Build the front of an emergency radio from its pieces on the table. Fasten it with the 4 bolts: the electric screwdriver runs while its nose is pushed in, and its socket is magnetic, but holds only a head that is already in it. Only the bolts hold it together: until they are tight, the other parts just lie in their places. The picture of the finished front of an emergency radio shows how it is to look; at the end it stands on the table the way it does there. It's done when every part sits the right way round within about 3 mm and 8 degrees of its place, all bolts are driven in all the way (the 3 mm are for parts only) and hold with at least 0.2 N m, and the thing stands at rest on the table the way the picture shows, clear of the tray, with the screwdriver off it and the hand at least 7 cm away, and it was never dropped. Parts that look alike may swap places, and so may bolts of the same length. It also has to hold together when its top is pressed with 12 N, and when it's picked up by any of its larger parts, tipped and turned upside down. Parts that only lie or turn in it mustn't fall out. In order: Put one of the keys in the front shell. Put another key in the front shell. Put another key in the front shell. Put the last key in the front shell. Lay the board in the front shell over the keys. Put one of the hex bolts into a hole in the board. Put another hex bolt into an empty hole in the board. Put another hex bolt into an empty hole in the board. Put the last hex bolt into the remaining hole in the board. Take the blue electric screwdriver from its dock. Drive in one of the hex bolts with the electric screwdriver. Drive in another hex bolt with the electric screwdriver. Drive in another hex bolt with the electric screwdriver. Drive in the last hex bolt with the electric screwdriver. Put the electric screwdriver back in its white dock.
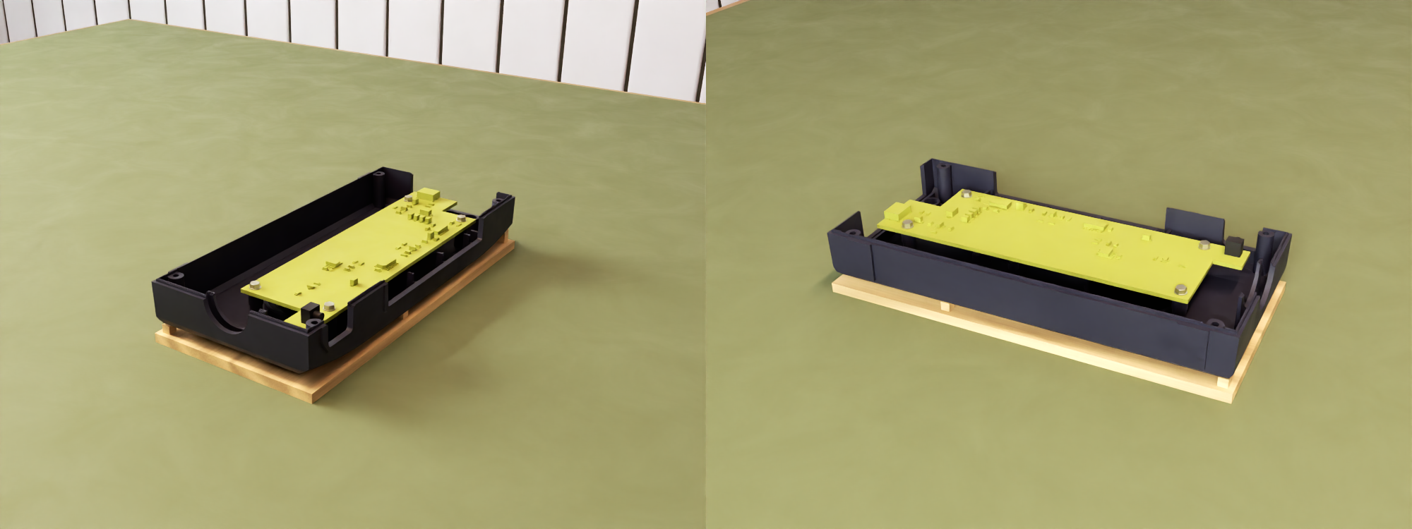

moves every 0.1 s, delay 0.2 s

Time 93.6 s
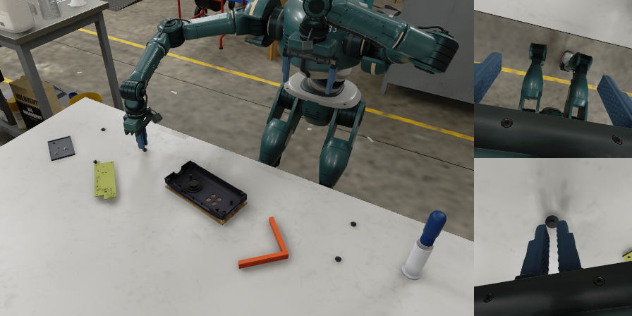C540 R420715517500600501475500403011e442640586 L546633478500600500413500549110e616603467

R501503500500501500489
hold
hold
hold
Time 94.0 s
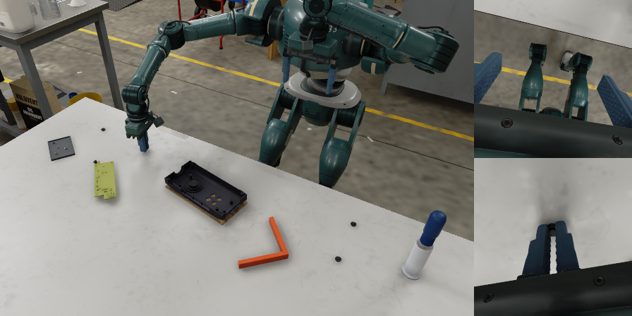C540 R420716517500600500474500403006e442641585 L546633478500600500413500549110e616603467

hold
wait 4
Re502511503
hold
hold
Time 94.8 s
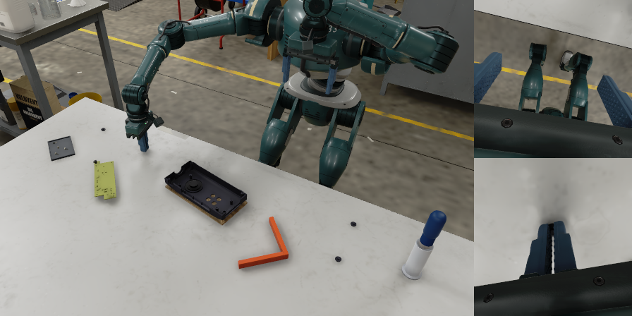C540 R420716517499600501474500403005e442643586 L546633478500600501413500550110e616603467

hold
hold
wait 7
R500495500
R500487500
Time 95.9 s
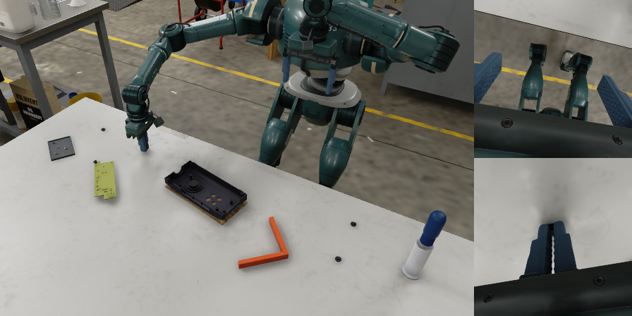C540 R420716517500600500474500403005e443644586 L546633478500600500413500549110e616603467

R499478500
R499473499
R499476500
R499482501
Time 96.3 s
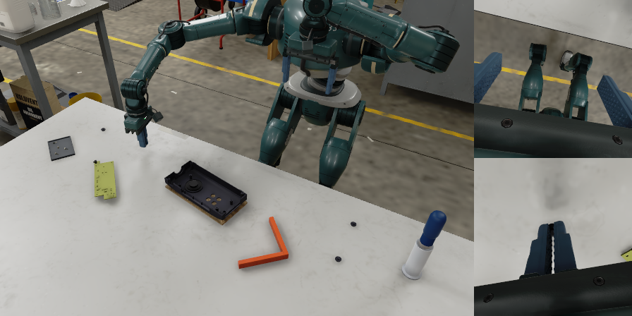C540 R420708517500600500474500403005e442641587 L546633478500600501413500549110e616603467

R499490501
hold
hold
hold
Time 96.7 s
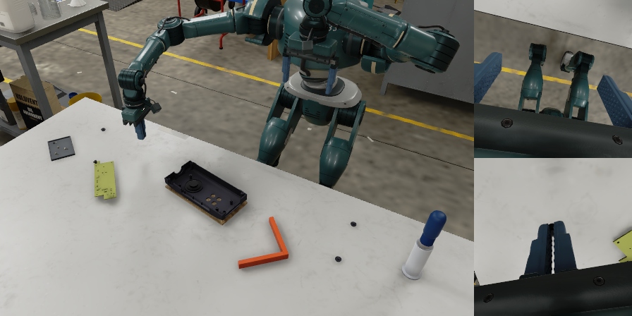C540 R420703517500600500474500403005e442639588 L546633478500600501413500549110e616603467

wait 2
B505495500
B515488500
B525479500
B532473500
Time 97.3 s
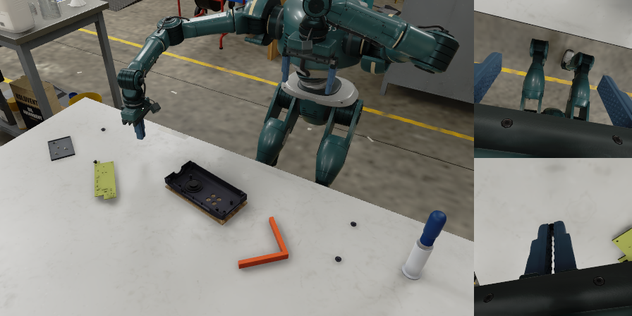C540 R417703516499600500474500403005e439639587 L543633478500600500413500549110e613603466

B536470500
B536470499
B532473499
B525479500
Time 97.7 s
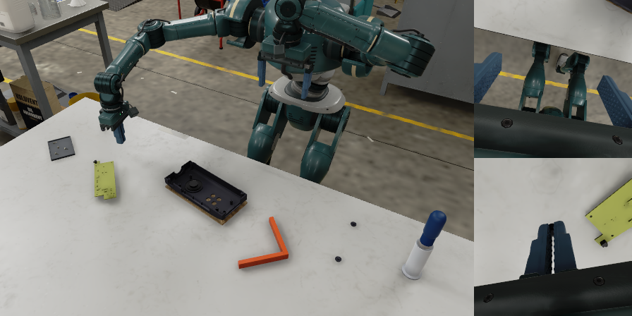C540 R399703510500600501474500403005e421639580 L525633471500600501413500550110e595603459

B516487500
hold
hold
hold
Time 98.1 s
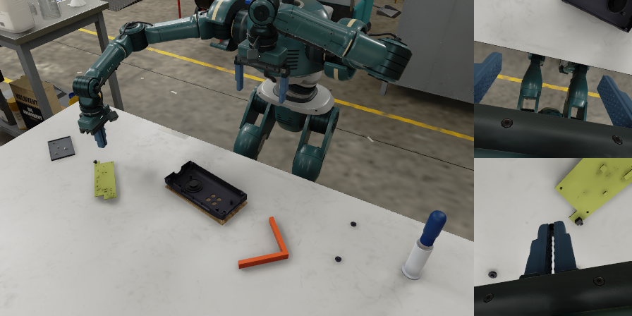C540 R389704507500600501474501403005e411639577 L515634467501600501413500550110e585603456

hold
hold
hold
hold
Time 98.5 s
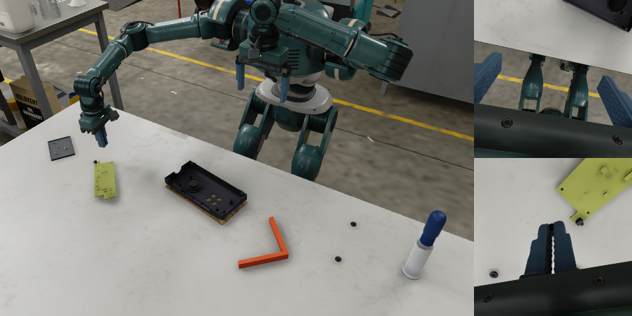C540 R390703507500600500474500403005e412639577 L516633468500600500413500550110e586603456

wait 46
R503500499500499500500 L502502499500500500460
R509499495500497500500 L507506497500498500460e511497501
R519498490500493500500 L514513493500497500460e522494503
R530497483500489500500 L522520487500495500460e531497504
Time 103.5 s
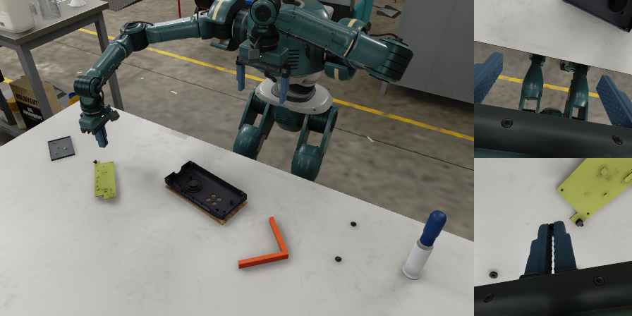C540 R391703506500600500476500403005e412639577 L517635467500600501413500549099e587602456

R538497478500486500500 L529527483500494500460
R544497476500484500500 L533530481500493500460
R547498475500484500500 L534532480500492500460e538519501
R547498475500483499500 L535532481500492500460
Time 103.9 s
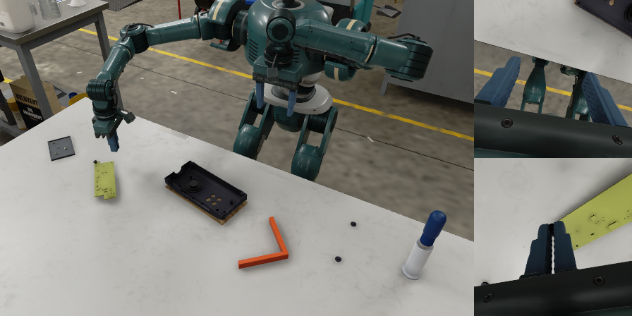C540 R406702498499600500495500400005e413640571 L528645461500600500409500541063e601605456

R546497475500483499500 L534532481500493500460
R545496474500483500500 L534533481500493500466
R544495473500484500500 L534532480500492500500
R545496473500484500500 L535532480500492500500
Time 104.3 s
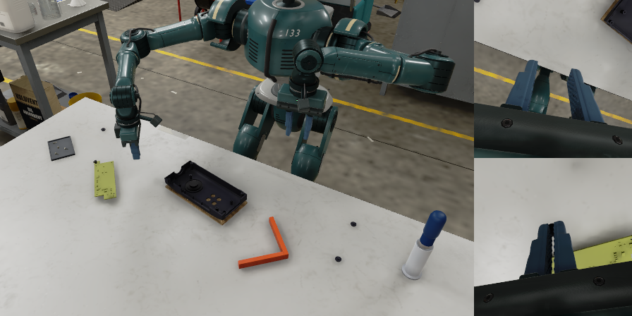C540 R426701486500600500520500402005e416640560 L543659452500600500405500531027e617614459

R546496474500484500500 L535532481500492500500
R546497474500483500500 L533531482500493500500
R547498474499483500500 L533532483500493499500
R547498474499484500500 L533531482500492499500
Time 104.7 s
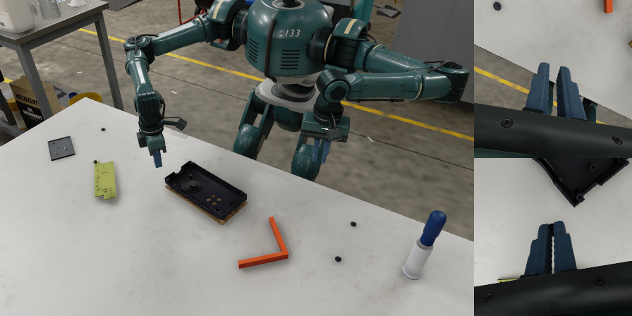C540 R445699475499600501543501410005e423640546 L557673444499600501402499520011e630622464

R545498475500484499500 L532531482500492500500
R542498476500484499500 L530532484499493500500
R541501477500485500500 L528533486499494500500
R539506480499486500500 L527532486500494500500
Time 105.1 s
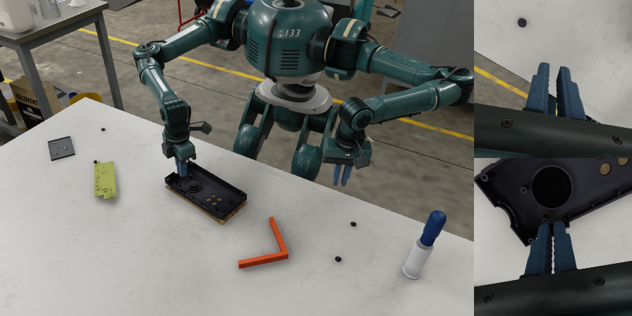C540 R464699464500600500563500423005e434640532 L571687436500600501400500509011e638628470

R534513484499488500500 L525531486500495500500
R523521489500492500500 L520531489500496500500
R512525493500496500500 L513529492500497500500
R504522497 L506522496
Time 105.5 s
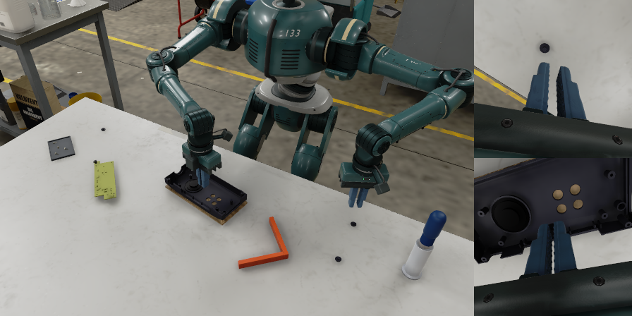C540 R478704457500600500576500435005e445643523 L581700431500600501400500501011e642631474

R500515500 L502515499
R499507501
hold
L500500501
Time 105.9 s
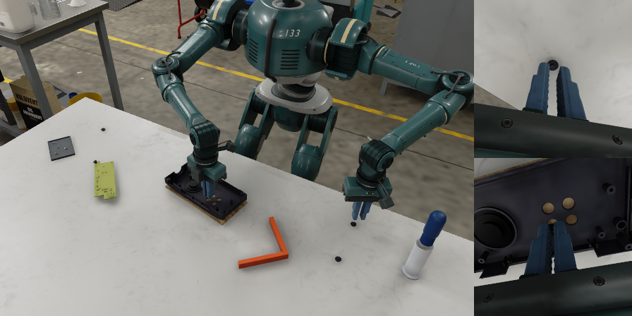C540 R479711456500600500576500436005e447646523 L583707430500600501400500500011e642632473

hold
L500500500
hold
hold
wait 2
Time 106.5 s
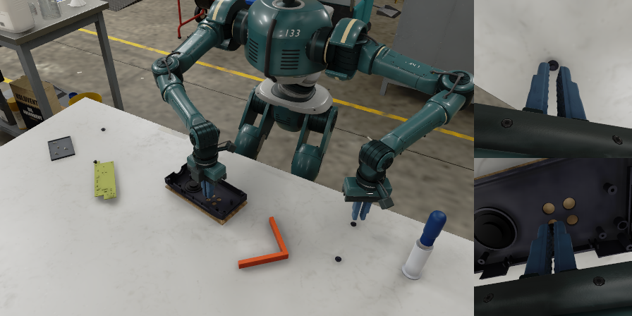C540 R479710456500600500576500435005e447646523 L583707430500600501400500500011e642632473

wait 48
R500504500 L500506502
R499509499 L499513504
R499511499 L499518506
R500508500 L498520507
R500505500 L499517506
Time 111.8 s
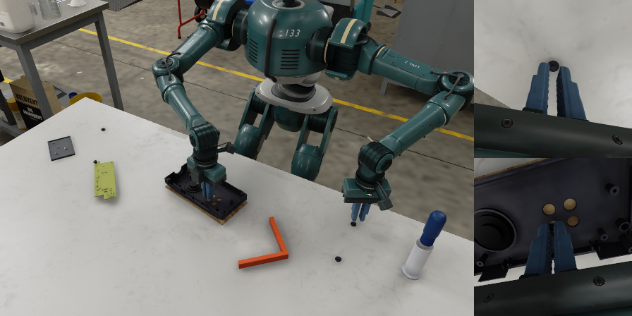C540 R478713456500600500576500436005e447647523 L583711431500600501400500500011e641633473

L500511502
L500506500
L500502500500499500489
hold
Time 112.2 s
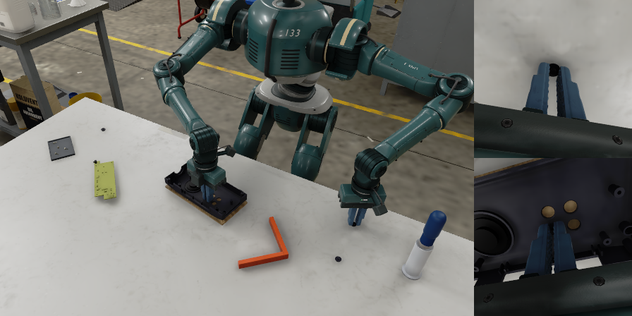C540 R478714456500600500576500436005e448648523 L583717433500600501400500500011e641634472

L500501500500500500500
hold
hold
hold
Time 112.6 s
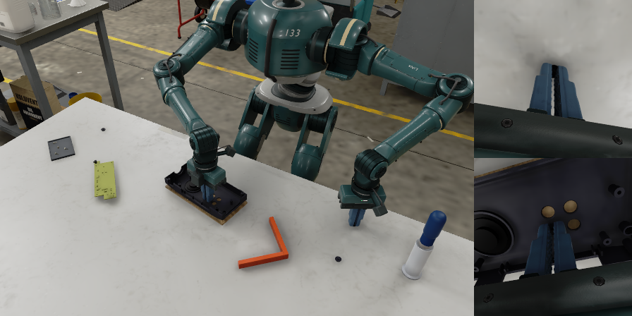C540 R478714456500600500576500436005e448648523 L582717433500600501400500500005e641634472

hold
hold
hold
Re500495499 Le502510503
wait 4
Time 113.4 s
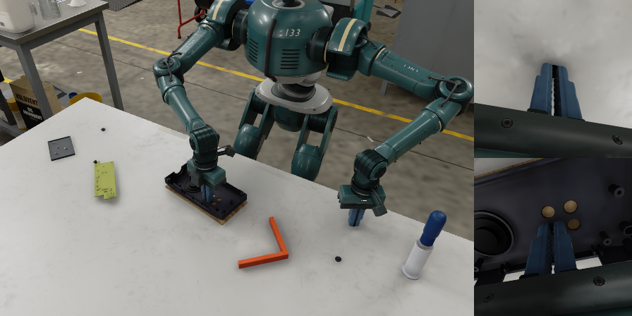C540 R478714456500600500576500436005e447646522 L582717433500600501400500500005e641637473

hold
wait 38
R500501500 L500495500
R500500500500500500514 L500488500
R500500500500500500505 L493481501500501500500
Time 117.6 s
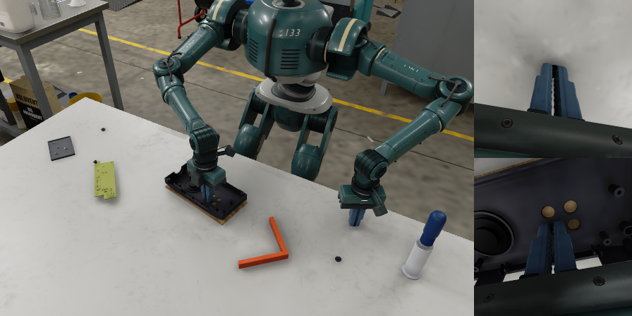C540 R478714456500600500576500436005e447646522 L583716433500600501400500500005e641636473

L485479503500503500500
L475481505500505500500
L468485507500507500500
R500494500 L462488508500508500500
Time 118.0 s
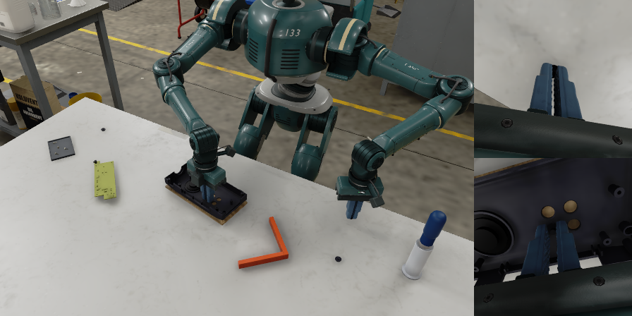C540 R478714456500600500576500436010e447646522 L577708434500600501400500503005e640636472

R501486500 L459490509500508500500
R501479500 L455493510500509500500
R499477501 L452496510500510500500e465502478
R494477505500502500500 L450497511500510500500
